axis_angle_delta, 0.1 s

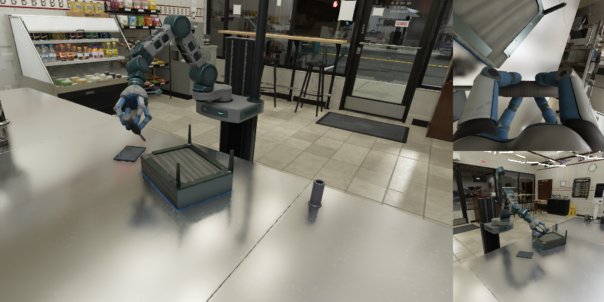R 737 78 968, 55 47 -69, 84 -34 43, 43, tips 0 -32 156, 31 0 156, 0 31 156, -30 0 155. Base. Camera 1423 970 1358, -76 -50 -41, -57 82 5

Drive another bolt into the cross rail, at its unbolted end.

position: 0.0 3.1 3.2; rotation: 0.44 -0.89 -0.12 11.1; gripper: 2.9; thumb: 0.1 1.8 -0.7; index: -3.5 0.2 -2.0; middle: 0.9 -3.3 -1.8; ring: 2.8 0.2 -1.5
base: 0.0 0.0 0.0
